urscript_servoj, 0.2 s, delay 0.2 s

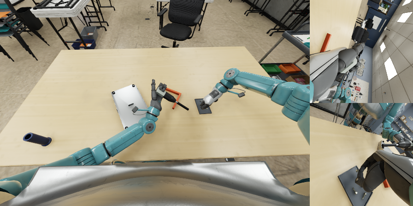R joints 70 44 -94 56 123 -76 -118, 454 -313 793, -1 0 -100, -46 89 1, 0, tips 18 37 106, 19 49 108, 7 45 63. L joints 21 7 -58 82 61 36 108, 483 -61 991, 37 -49 79, -87 11 48, 0, tips 66 -95 80, 22 -46 80, 5 -44 78. Torso joints 326. Base. Head -1 58. Camera 131 -1 1368, 53 -1 -85, -2 -100 0
servoj([1.2297, 0.7692, -1.6325, 0.9796, 2.1548, -1.3222, -2.0515]) # right
rq_move(255) # right
set_thumb([0.018, 0.037, 0.106]) # right
set_index([0.019, 0.049, 0.108]) # right
set_middle([0.007, 0.045, 0.063]) # right
servoj([0.3730, 0.1270, -1.0205, 1.4353, 1.0710, 0.6358, 1.8854]) # left
rq_move(255) # left
set_thumb([0.066, -0.095, 0.080]) # left
set_index([0.022, -0.046, 0.080]) # left
set_middle([0.005, -0.044, 0.078]) # left
set_torso([0.326])
set_base([0.000, 0.000, 0.0000])
set_head([-0.0217, 1.0068])

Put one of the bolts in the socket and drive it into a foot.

servoj([1.2830, 0.9241, -1.6589, 1.2949, 2.0679, -1.1013, -1.7101]) # right
rq_move(254) # right
set_thumb([0.019, 0.046, 0.102]) # right
set_index([0.021, 0.040, 0.101]) # right
servoj([0.3714, 0.1252, -1.0193, 1.4350, 1.0736, 0.6344, 1.8845]) # left
set_thumb([0.065, -0.095, 0.080]) # left
set_index([0.023, -0.046, 0.076]) # left
set_middle([0.005, -0.044, 0.073]) # left
set_torso([0.328])
